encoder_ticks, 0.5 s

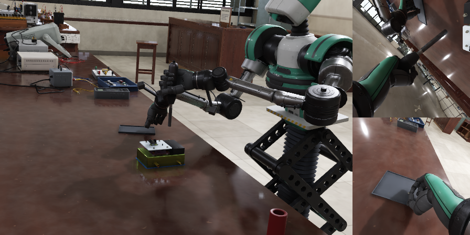R joints 35 1 -15 86 -34 -113 119, 554 -254 17, 33 -8 -94, -37 -93 -5, 0, tips 18 40 106, 19 53 108, 6 44 68, -10 41 60, -21 41 54. L joints 74 47 -72 111 22 -24 -42, 625 24 247, 99 -9 -11, 10 98 16, 0, tips 35 -64 103, 20 -39 66, 5 -37 66, -9 -33 62, -22 -32 59. Torso joints 211. Base. Camera 1105 1400 540, -37 -89 -26, -93 36 8
2445,2060,1879,3025,1665,761,3398,0,18,40,106,19,53,108,6,44,68,-10,41,60,-21,41,54,2887,2578,1229,3313,2301,1774,1573,0,35,-64,103,20,-39,66,5,-37,66,-9,-33,62,-22,-32,59,211,0,0,2048

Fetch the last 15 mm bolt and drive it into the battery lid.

2441,2068,1881,3096,1671,744,3360,0,18,42,105,20,51,107,6,44,68,-10,41,60,-21,41,54,2932,2493,1225,3278,2320,1711,1572,0,34,-65,102,21,-45,57,6,-45,60,-10,-42,54,-22,-42,47,212,0,0,2048
